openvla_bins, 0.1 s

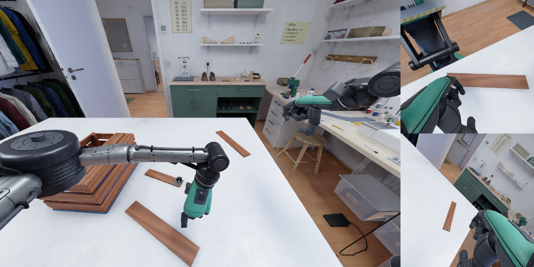R 307 -22 444, -5 74 67, -25 -66 71, 32, tips 16 15 108, 15 79 109, 6 44 74, -10 40 66, -21 39 60. L -52 230 442, -35 45 82, 10 -85 51, 33, tips 16 -14 108, 16 -80 109, 7 -44 74, -10 -40 66, -21 -39 59. Base. Head 0 23. Camera 1275, 0 -84 -54

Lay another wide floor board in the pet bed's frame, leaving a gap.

128 128 128 128 128 128 84 128 128 128 128 128 128 128 128 128 128 128 128 128 128 128 131 132 131 131 137 142 87 128 128 128 128 128 128 128 128 128 128 128 128 128 128 128 128 128 128 128 128
